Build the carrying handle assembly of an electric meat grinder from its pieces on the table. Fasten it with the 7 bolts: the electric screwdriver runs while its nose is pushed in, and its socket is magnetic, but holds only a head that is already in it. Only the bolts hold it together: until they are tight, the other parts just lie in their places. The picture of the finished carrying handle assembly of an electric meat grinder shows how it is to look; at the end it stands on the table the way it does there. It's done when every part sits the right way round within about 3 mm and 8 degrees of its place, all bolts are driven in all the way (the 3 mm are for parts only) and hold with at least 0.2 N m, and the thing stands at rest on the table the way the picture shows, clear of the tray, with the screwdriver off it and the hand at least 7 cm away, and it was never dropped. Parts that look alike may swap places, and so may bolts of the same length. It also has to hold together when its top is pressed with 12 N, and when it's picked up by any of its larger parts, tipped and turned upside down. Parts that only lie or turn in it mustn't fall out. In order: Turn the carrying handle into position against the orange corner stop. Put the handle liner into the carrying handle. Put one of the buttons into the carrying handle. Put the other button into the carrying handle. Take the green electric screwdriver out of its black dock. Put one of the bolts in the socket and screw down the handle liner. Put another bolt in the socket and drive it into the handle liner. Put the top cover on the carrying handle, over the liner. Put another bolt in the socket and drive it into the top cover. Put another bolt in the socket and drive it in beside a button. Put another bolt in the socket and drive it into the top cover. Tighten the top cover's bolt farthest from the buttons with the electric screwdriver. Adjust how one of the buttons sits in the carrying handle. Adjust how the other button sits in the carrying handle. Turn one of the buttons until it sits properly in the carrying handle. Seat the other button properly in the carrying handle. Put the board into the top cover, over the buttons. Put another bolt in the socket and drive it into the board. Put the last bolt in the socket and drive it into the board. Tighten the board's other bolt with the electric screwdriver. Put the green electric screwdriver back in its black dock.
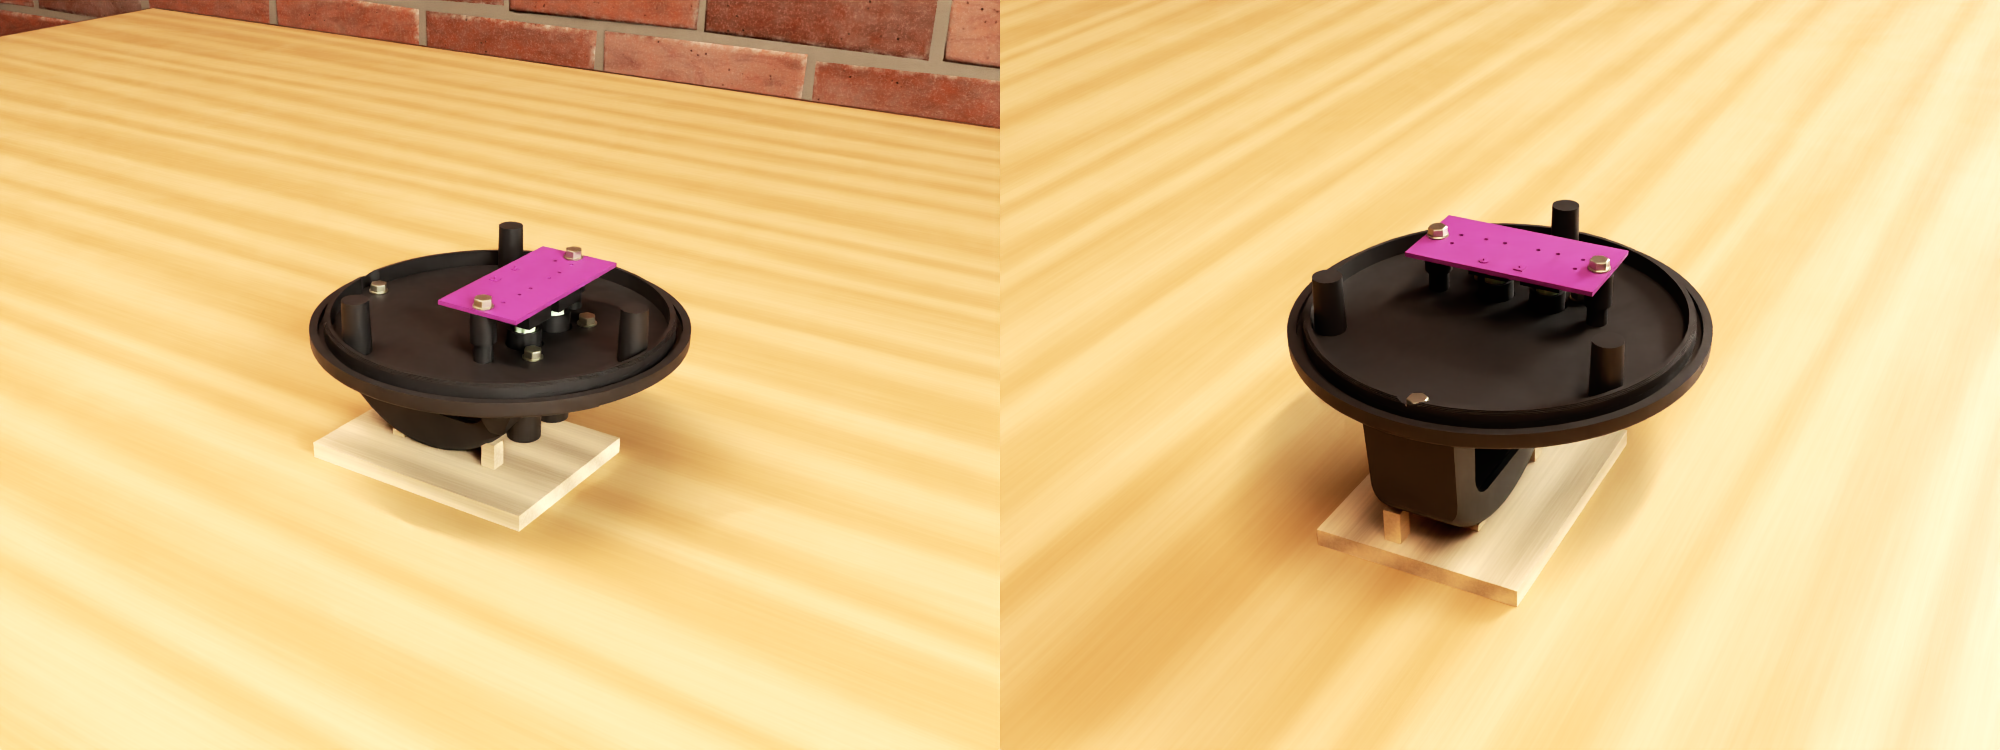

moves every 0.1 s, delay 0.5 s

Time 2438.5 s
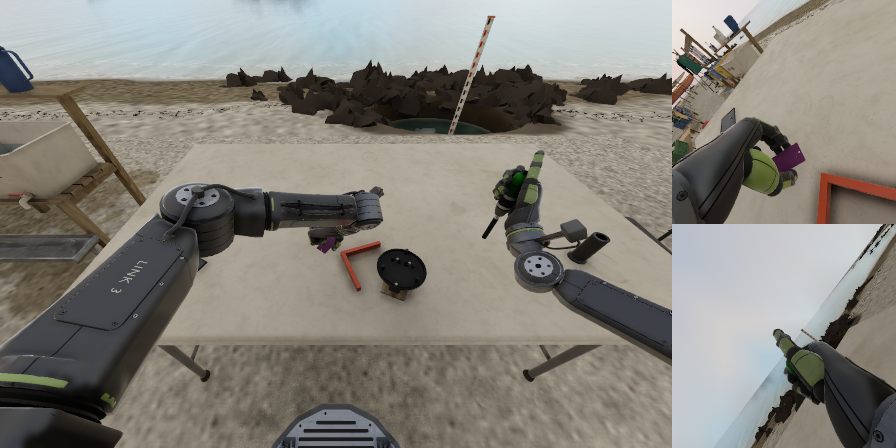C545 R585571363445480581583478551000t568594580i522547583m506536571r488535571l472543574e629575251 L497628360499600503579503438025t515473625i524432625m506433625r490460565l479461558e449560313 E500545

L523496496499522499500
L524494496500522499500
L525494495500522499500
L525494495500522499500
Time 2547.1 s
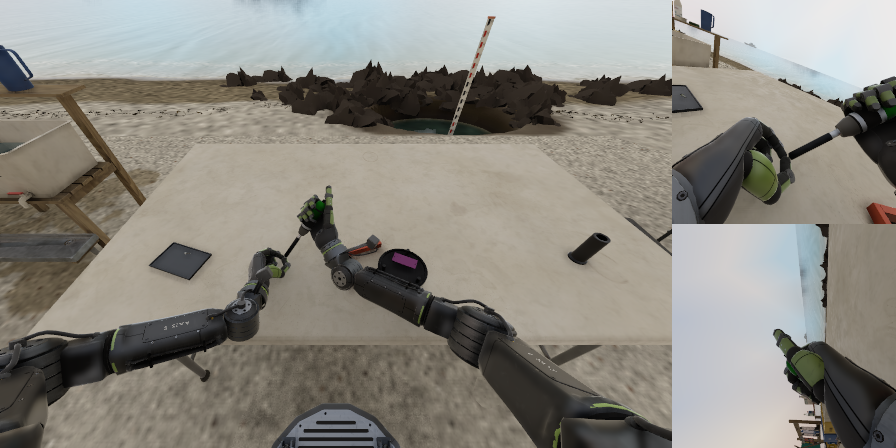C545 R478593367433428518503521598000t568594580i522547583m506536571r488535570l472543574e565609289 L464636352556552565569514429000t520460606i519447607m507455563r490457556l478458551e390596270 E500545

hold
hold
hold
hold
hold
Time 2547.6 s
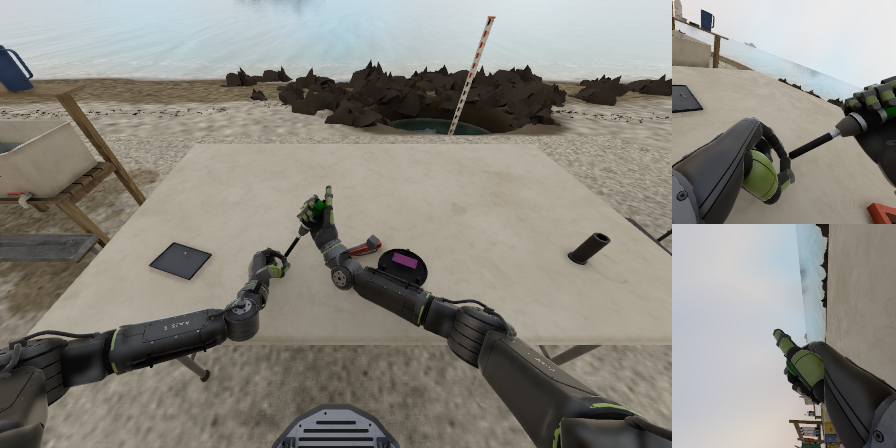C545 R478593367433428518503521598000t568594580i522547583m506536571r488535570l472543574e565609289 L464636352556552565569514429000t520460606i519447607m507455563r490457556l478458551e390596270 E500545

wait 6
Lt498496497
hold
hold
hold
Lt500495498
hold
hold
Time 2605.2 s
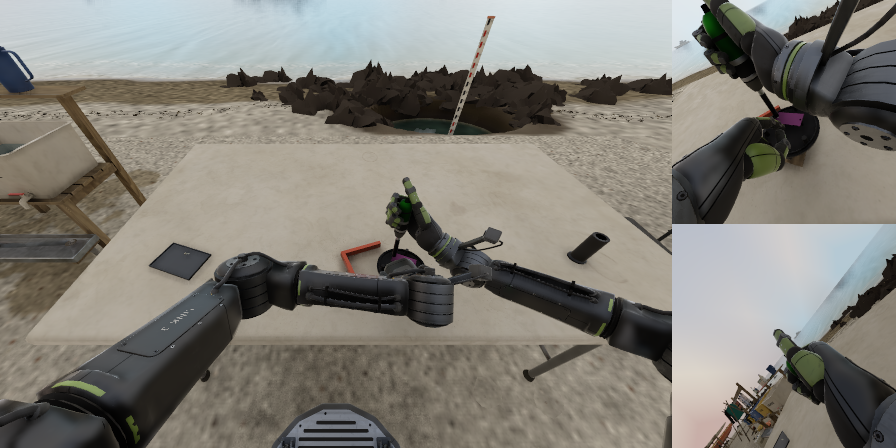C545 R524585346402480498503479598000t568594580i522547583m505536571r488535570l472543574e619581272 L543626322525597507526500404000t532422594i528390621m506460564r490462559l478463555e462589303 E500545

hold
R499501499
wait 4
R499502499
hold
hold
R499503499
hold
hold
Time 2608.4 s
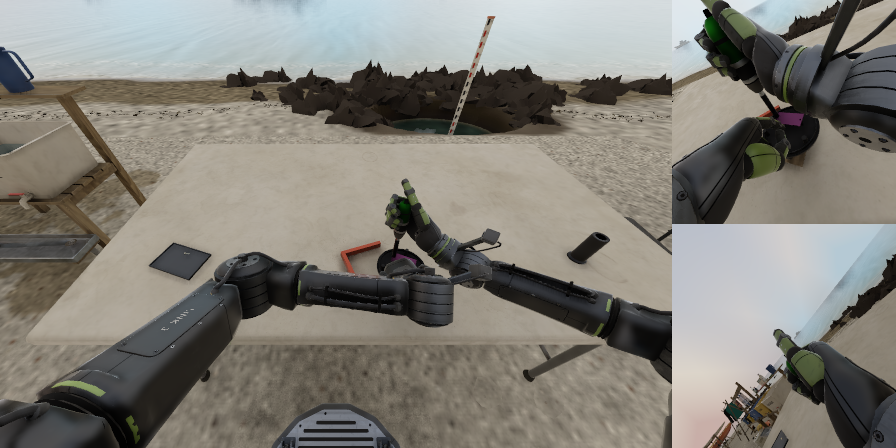C545 R524586346402481498502479598000t568594580i522547583m505536571r488535570l472543574e618581272 L543626322525597507526500404000t532422594i528390621m506460564r490462559l478463555e462589303 E500545

R499498499 L498507499500501500500
R499497499 L500505498
R498496499 L500504498
R498494499 L499503498
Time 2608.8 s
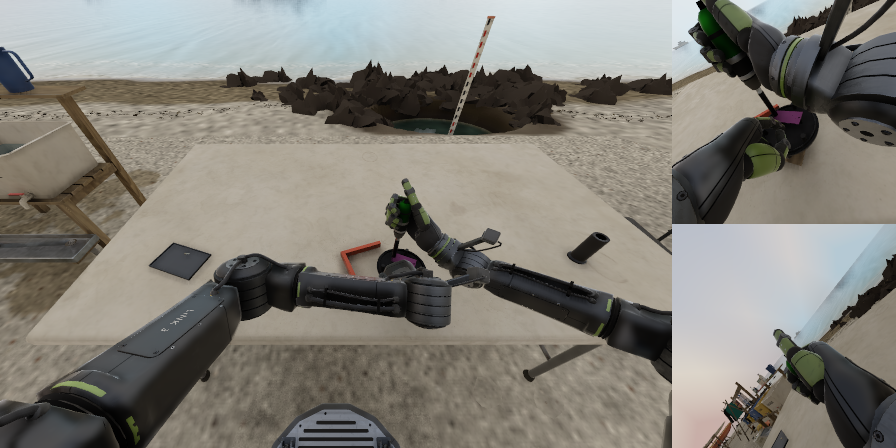C545 R524586346402481498502479598000t568594580i522547583m505536572r489535571l472543574e619581272 L542629322525597506525500403000t532422594i528390621m506460564r490462559l478463555e460590303 E500545

R498490499 Li501501501
R499486499 Li500502501
R502485498500501500500
R512482495500507500500 L499501499i500503501
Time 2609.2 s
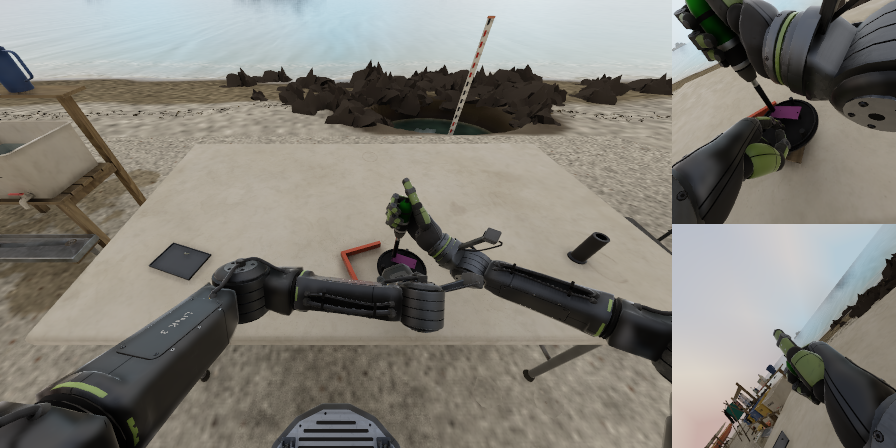C545 R524585346402480498503479598000t568594580i522547583m505536571r489535570l472543574e619581272 L542632322525597507524501403000t532422594i528389621m506460564r490462559l478463555e460591302 E500545

R523481493500513499500 L499498500
R532481490500517499500 L499490500
R535481490501519500500e517487467 L498480500i499502501
R528485492501516500500 L491471499e495483510
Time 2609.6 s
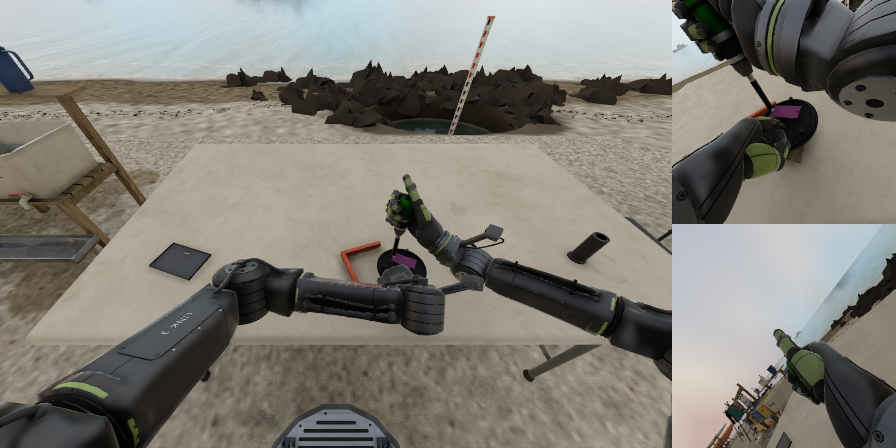C545 R524582346402479498503479598000t567594580i522547583m505536571r489535570l472543574e620580271 L542632322525597507524501403000t532422594i529389621m506460564r490462559l478463555e460591302 E500545

R518490495500511499500 L484468499i500499500e488473515
R508495498500506499500 L481476500e486473515
L483486500e487478511
R499499499 L490494499
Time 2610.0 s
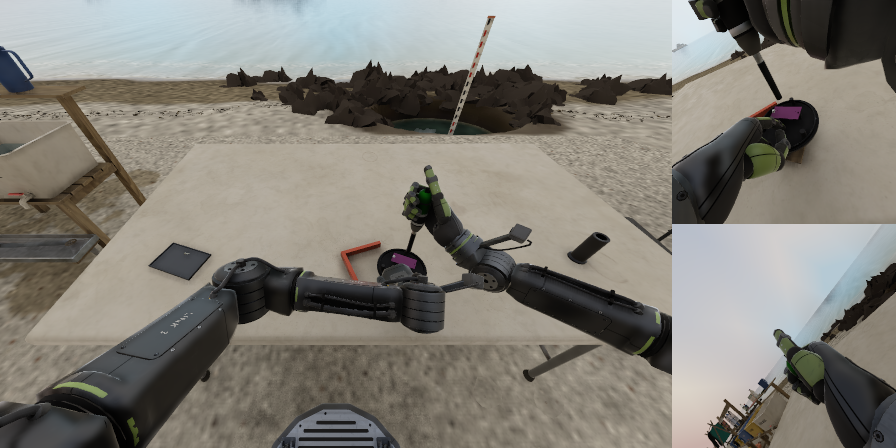C545 R536574344404480518522480595000t567594580i522547583m505536571r489535570l472543574e627577258 L542630322525597506524500403000t532422594i529391622m506460564r490462559l478463555e460590303 E500545

hold
R499499498500500500500
hold
hold
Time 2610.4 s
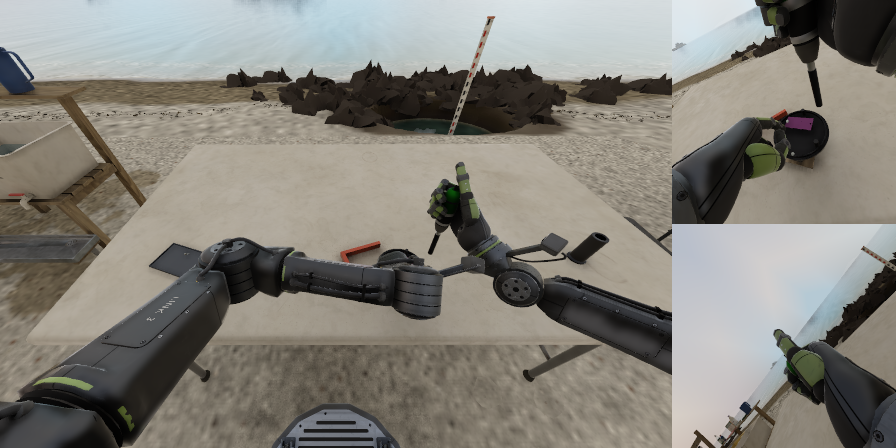C545 R543572343407480532536479591000t567594580i522547583m505536571r489535570l472543574e628574254 L536619323525597506524500403000t532422594i529390622m506460564r490462559l478463555e454580309 E500545

hold
hold
hold
hold
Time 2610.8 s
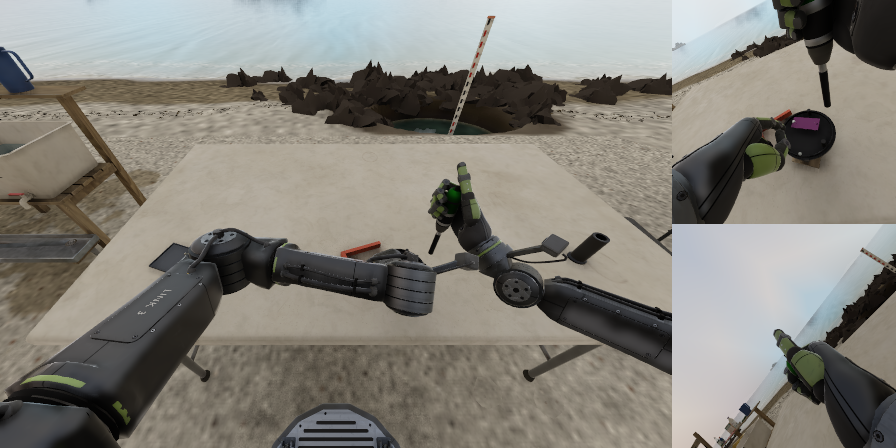C545 R543571343407480532536479591000t567594580i522547583m505536571r489535570l472543574e629574254 L535618322525597506524500403000t532422594i529390622m506460564r490462559l478463555e453579309 E500545

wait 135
L498499500
L494498501
L486497503500499500500
L474498505499498501500
L463500508499498502500e468496503
L456501510500498502500
L453502512500498502500
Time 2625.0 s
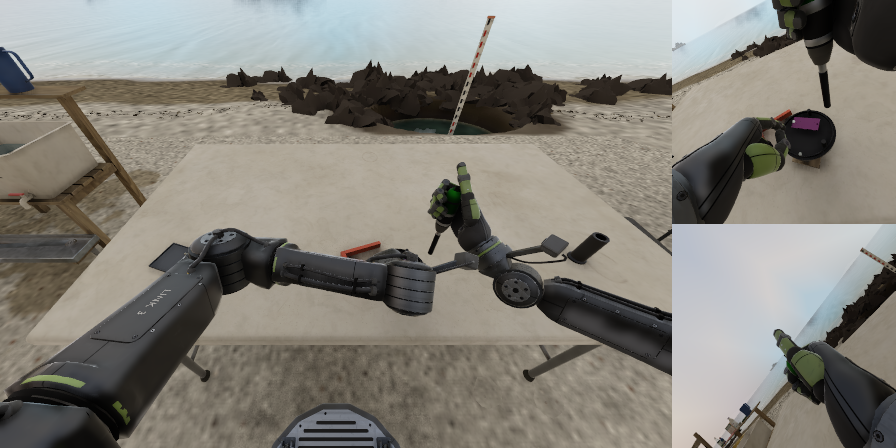C545 R543571343407480532536479591000t567594580i522547583m505536571r489535570l472543574e628574254 L534618323525597506524500403000t532422594i529390622m506460564r490462559l478463555e452579309 E500545

L452504512499497502500
L451505512499497502500e457495492
L452504512499497503500
L451503512
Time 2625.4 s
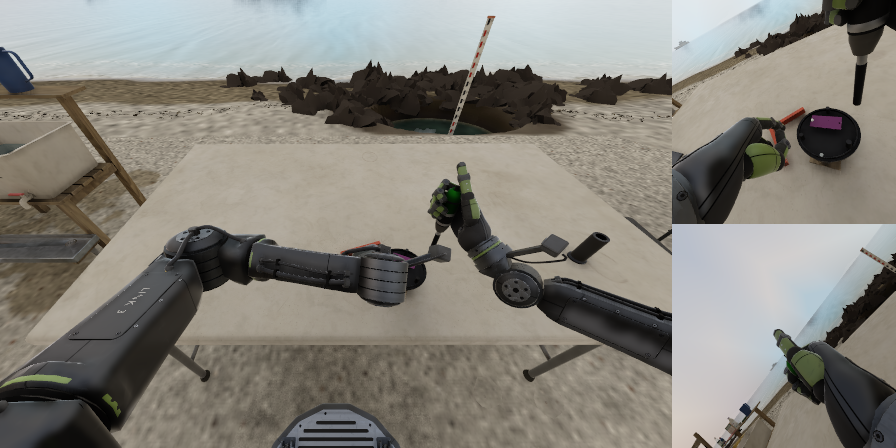C545 R543571343407480532536479591000t567594580i522547583m505536571r489535570l472543574e628574254 L519618326522597506526500404000t532422594i529390622m506460564r490462559l478463555e439578310 E500545

L452504512499498502500
L452503513500497502500e461491484
L454502512500497502500
L454503511499497503500
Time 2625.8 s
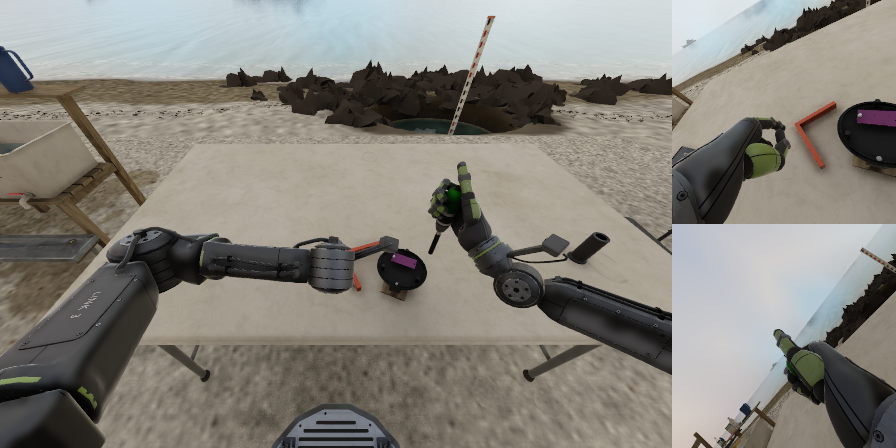C545 R543571343407480532536479591000t567594580i522547583m505536571r489535570l472543574e629573254 L499620332519598506531500405000t532422594i529390622m506460564r490462559l478463555e421576306 E500545

L453503511499497503500
L452503511499497502500e469490477
L452504511499497502500
L452504511500497502500
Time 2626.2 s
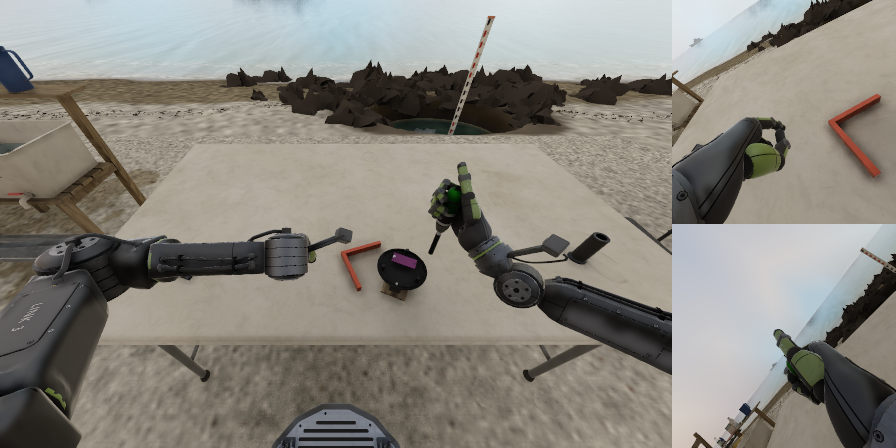C545 R543571343407480532536479591000t567594580i522547583m505536571r489535570l472543574e629574254 L479622337516599506534500406000t532422594i529390622m506460564r490462559l478463555e403573299 E500545

L453504511500497502500
L453503512499498502500
L454504512499498502500e483490481
L453505512499497502500
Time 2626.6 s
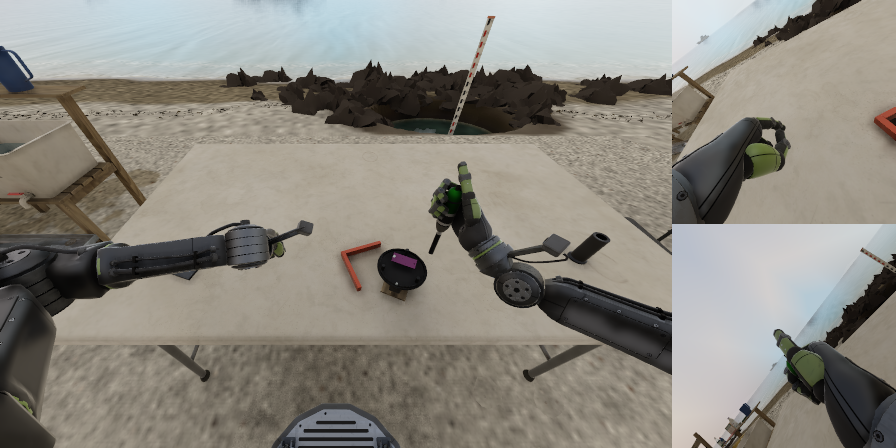C545 R543571343407480532536479591000t567594580i522547583m505536571r489535570l472543574e629573254 L458624342512599504538499408000t532422594i529390622m506460564r490462559l478463555e390570289 E500545

L453504512500497502500
L452503512500497502500
L451503511499497503500
L451502511499497502500
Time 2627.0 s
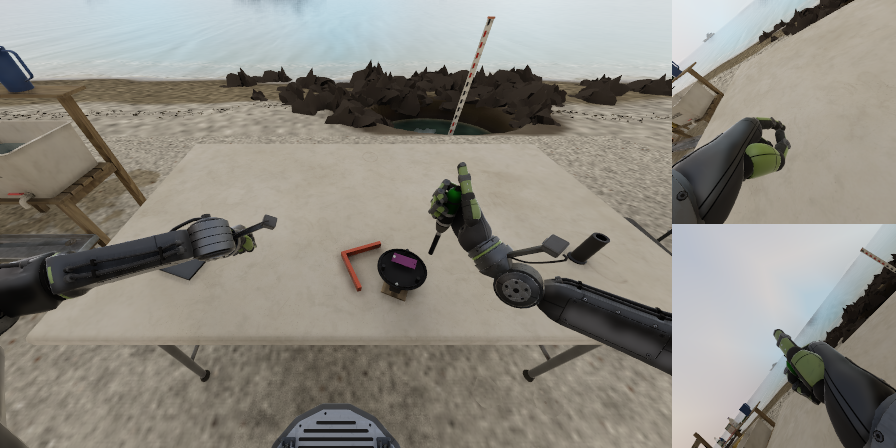C545 R543571343407480532536479591000t567594580i522547583m505536571r489535570l472543574e629574254 L438626348509600503541499409000t532422594i529390622m506460564r490462559l478463555e381567279 E500545

L453503512500497502500e494494491
L454503512500497502500
L454502512499497502500
L454502511499497502500
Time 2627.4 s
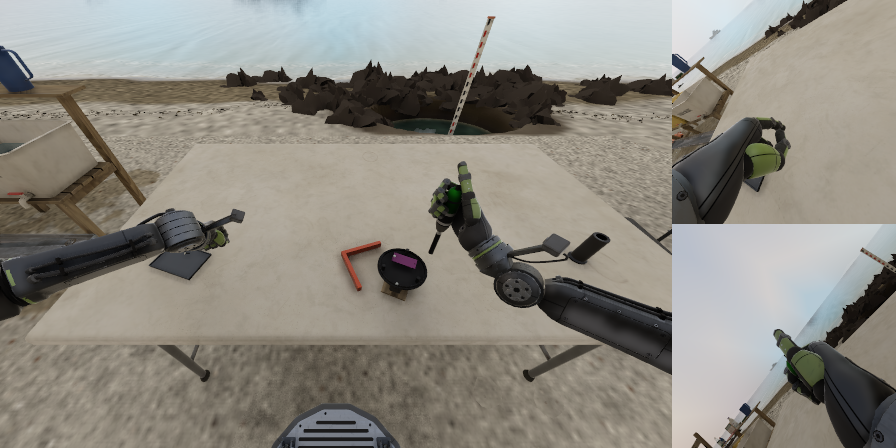C545 R543571343407480532536479591000t567594580i522547583m505536571r489535570l472543574e629573254 L417628353506600502545499411000t532422594i529390622m506460564r490462559l478463555e376565272 E500545

L457504510500498502500
L462506508500498502500
L474505505500498502500
L487503503
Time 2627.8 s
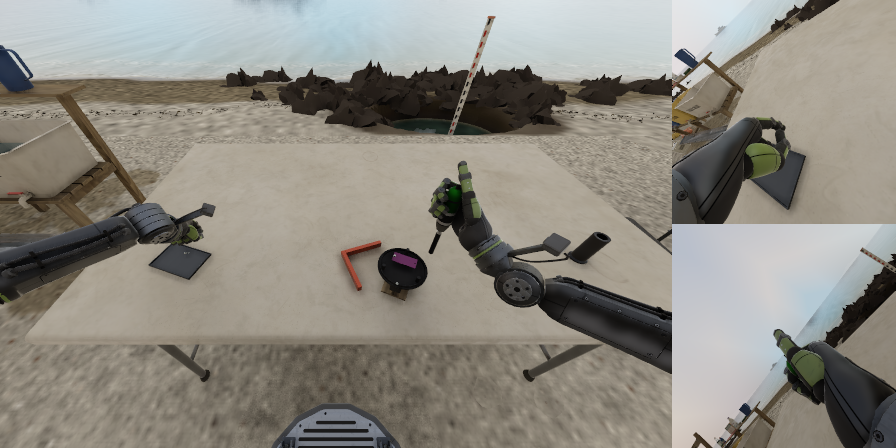C545 R543570343407480532536479591000t567594580i522547583m505536571r489535570l472543574e629573254 L397629359503600501549499413000t532422594i529390622m506460564r490462559l478463555e375562269 E500545

L496500501
L499499500
hold
hold
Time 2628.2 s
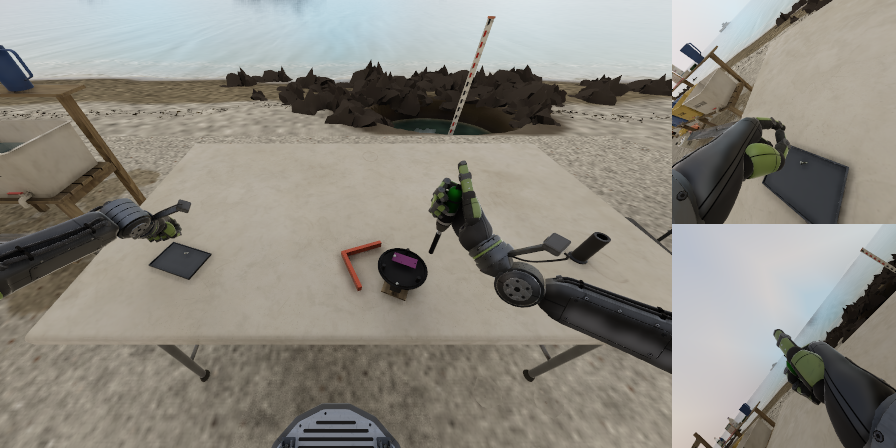C545 R543570343407480532536479591000t567594580i522547583m505536571r489535570l472543574e629573254 L381632362501600500552500414000t532422594i529390622m506460564r490462559l478463555e375563269 E500545

hold
Lt500502503i499500500
Lt499516516i496501501m500500502
Lt494547531i491502502m500499505r500500502l501499501
Lt488573527i491504502m501498507r500499505
Lt487566514i492504502m501499506l501499504
Lt488548499i495502501m500498505
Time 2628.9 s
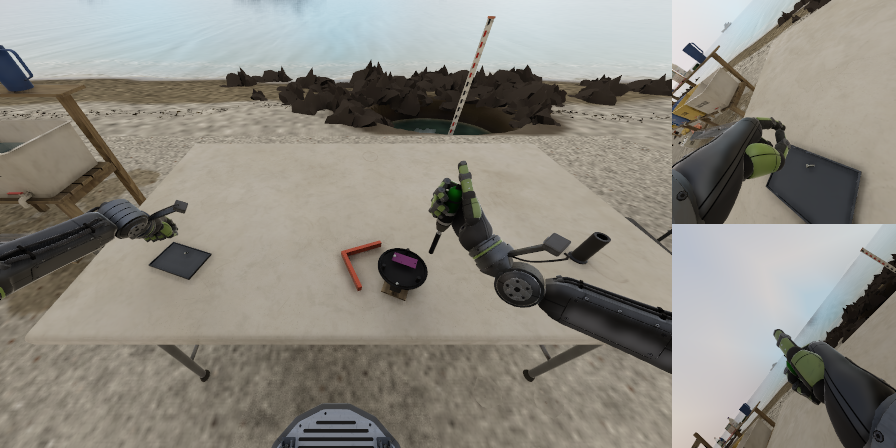C545 R543571343407480532536479591000t567594580i522547583m505536571r489535570l472543574e629573254 L380633363500600500552500415000t532422594i529390622m506460564r490462559l478463555e375564269 E500545

Lt493524496i497501500m500498504r500500502
Lm500498502r500499501
Li499500500r500499501l500499501
Lr500499501
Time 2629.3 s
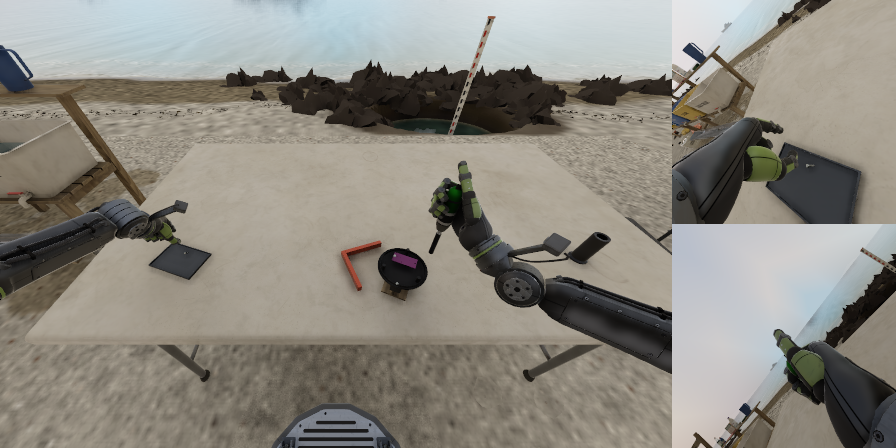C545 R543571343407480532536479591000t567594580i522547583m505536571r489535570l472543574e629573254 L380633363500600500552500415037t525477627i520393623m506459570r490462562l479462556e375564269 E500545

hold
Lr500500501
hold
hold
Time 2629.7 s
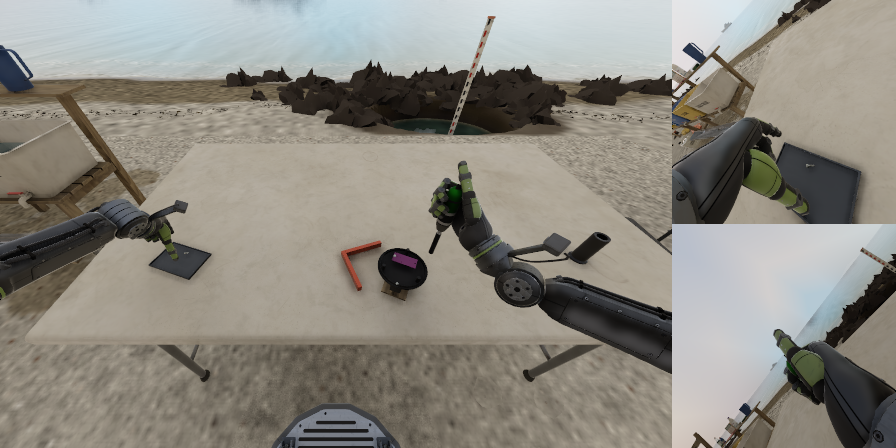C545 R543571343407480532536479591000t567594580i522547583m505536571r489535570l472543574e629573254 L380633363500600500552500415071t516511623i516394624m506457574r490461564l479462559e375564269 E500545

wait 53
Lt500490501i500504501
L501499499
L501500499i500505501
L502501499t500494500i500507500
L503501500t500494500i500507500
L504502500t500493500i500506500
L504502500t500493500i500507500
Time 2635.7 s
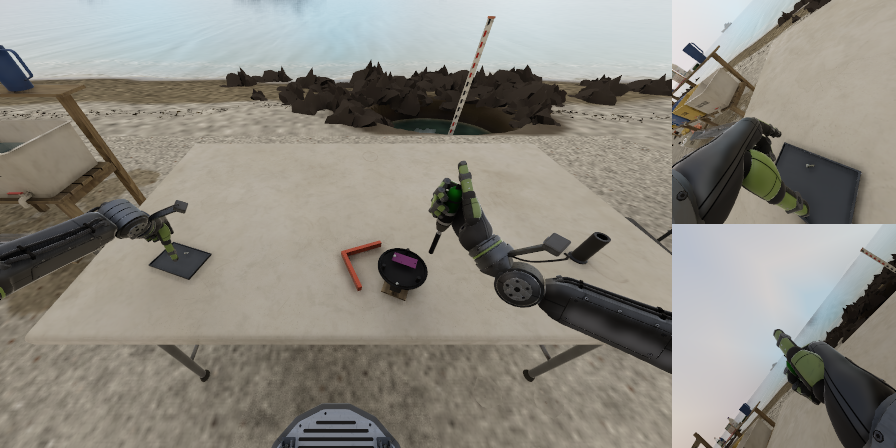C545 R543571343407480532536479591000t567594580i522547583m505536571r489535570l472543574e629573254 L380633363500600500552500415065t515507624i515397625m506456574r490460566l479461560e375564269 E500545

L504502500t500493500i500507500
L504503500t500494500i500506500
L504504500499499500500t500495500i500506500
L504504501t500495500i500506500
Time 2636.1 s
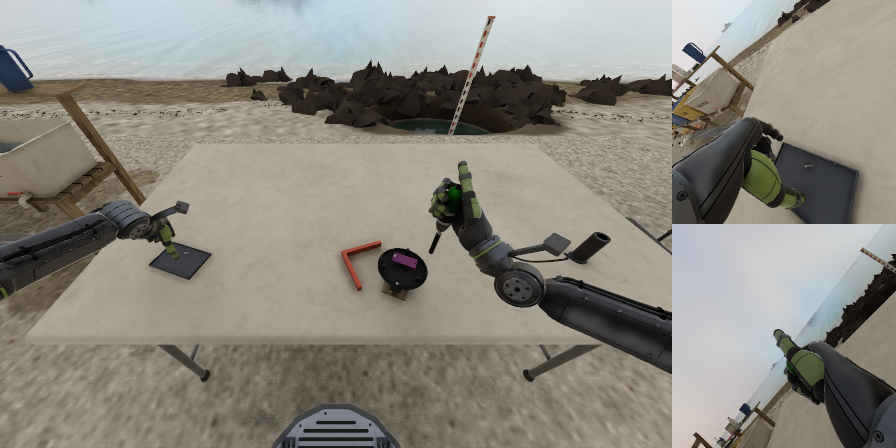C545 R543571343407480532536479591000t567594580i522547583m505536571r489535570l472543574e629573254 L381633363500600500552500414052t516498624i515406625m506456574r490460566l479461560e375564270 E500545

L503505500500500500500i500506500
L502507499t500497500i500506500
L501506499t500497500i500505500
L500504499t500497500i500505500e502499503
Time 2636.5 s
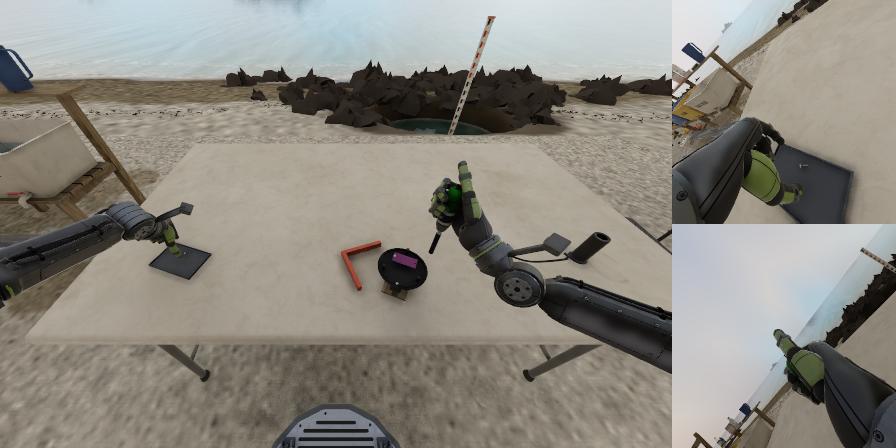C545 R543571343407480532536479591000t567594580i522547583m505536571r489535570l472543574e629573254 L382635363500600500552500415040t515490624i515413625m506456574r490460566l479461560e376565271 E500545

L500502499t500496500i500505500
Lt500496500
Lt500496500i500504500
Lt500496500i500504500
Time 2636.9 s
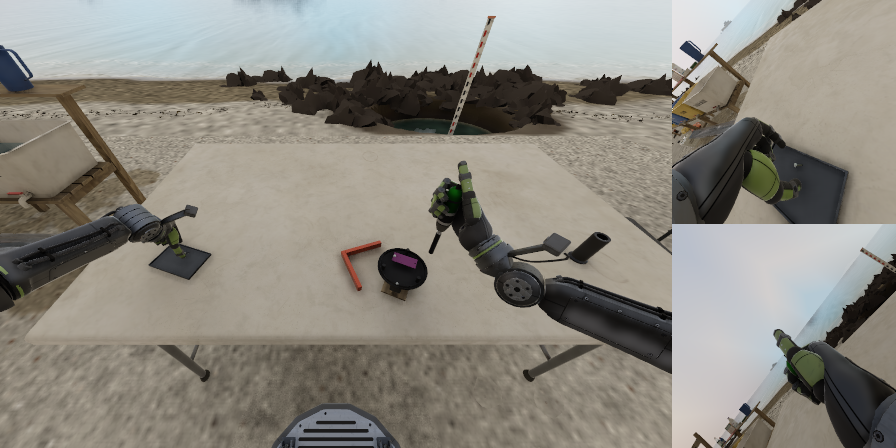C545 R543571343407480532536479591000t567594580i522547583m505536571r489535570l472543574e629573254 L383638364500600500552500415032t515486624i515421625m506456574r490460566l479461560e377566272 E500545

Lt500496500
Lt500496500i500504500
Lt499496500i499504500
Lt499496500
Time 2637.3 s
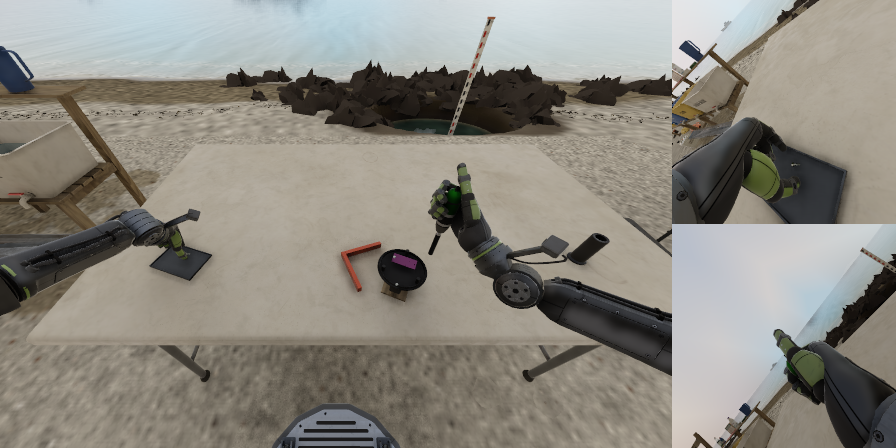C545 R543572343407480532536479591000t567594580i522547583m505536571r489535570l472543574e629574254 L383641364500600500552500415025t515481624i515427625m506456574r490460566l479461560e377567272 E500545

Lt500496500i500504500
Lt500496500i500504500
Lt500496500i500504500
Lt500496500i500504500
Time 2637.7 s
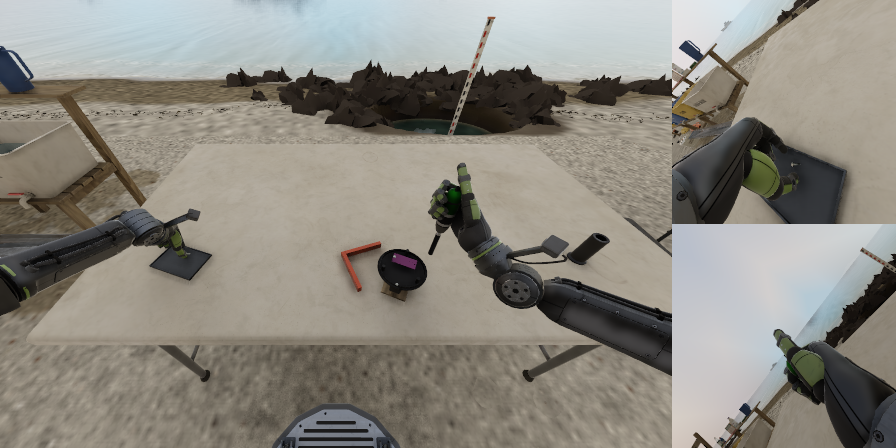C545 R543572343407480532536479591000t567594580i522547583m505536571r489535570l472543574e629574254 L383640364500600500552500415018t516477624i516431625m506456574r490460566l479461560e377567272 E500545

Lt500496500i501505500
Lt500496500i501505500
Lt500496500i501505500
Lt500496500i500504500
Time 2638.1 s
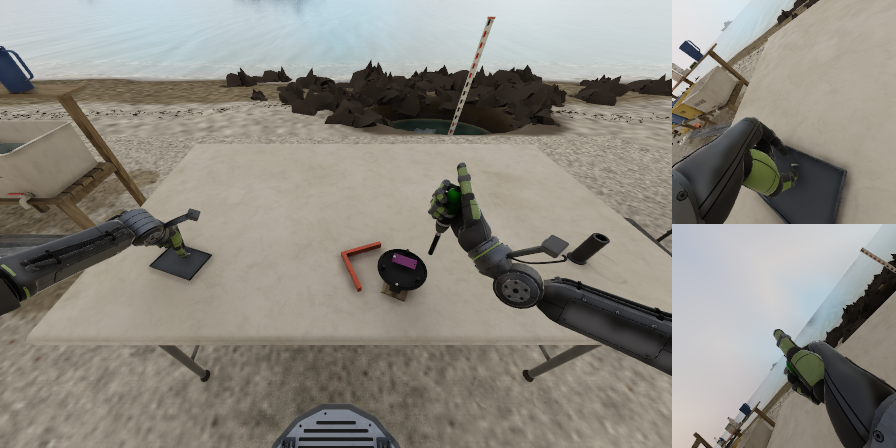C545 R543572343407480532536479591000t567594580i522547583m505536571r489535570l472543574e629574254 L383640364500600500552500415011t515472624i515435625m506456574r490460566l479461560e377567272 E500545

Lt500496500
Lt500499500
Lt500494498i501507498m500500499r500499499l500500499
Lt501489496i502512496m500500497r500500497l501500497
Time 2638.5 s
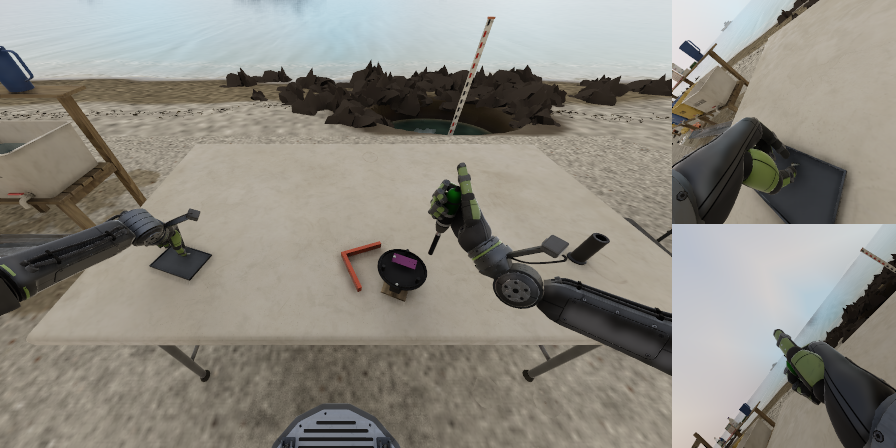C545 R543572343407480532536479591000t567594580i522547583m505536571r489535570l472543574e629574254 L383640364500600500552500415004t515467624i516441625m506456574r490460566l479461560e377567272 E500545

Lt501490497
Lt501494498i501506498m500500497r500500497l501499497
Li501505498m500500497r500500497l501500498
Lt499502501i499495501m500500503r500500502l500500502
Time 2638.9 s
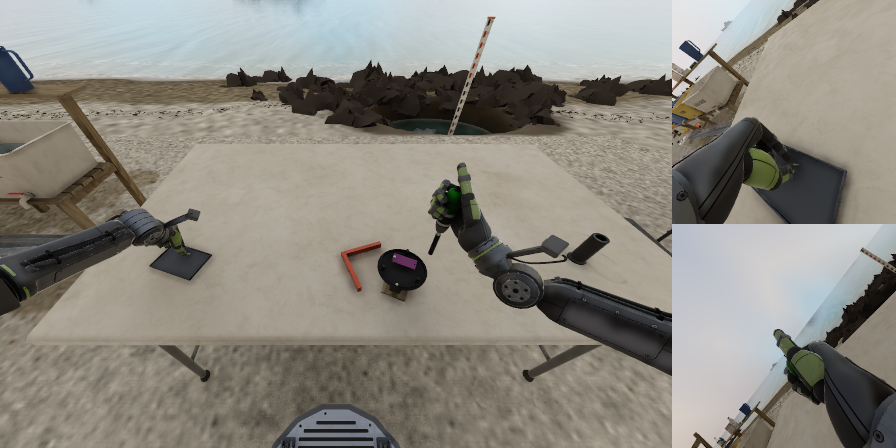C545 R543572343407480532536479591000t567594580i522547583m505536571r489535570l472543574e629574254 L383640364500600500552500415000t515464624i516444625m506456574r490460566l479461559e377567272 E500545

Lr500500502
hold
Lt500501501r500500502l500500502
L500499499
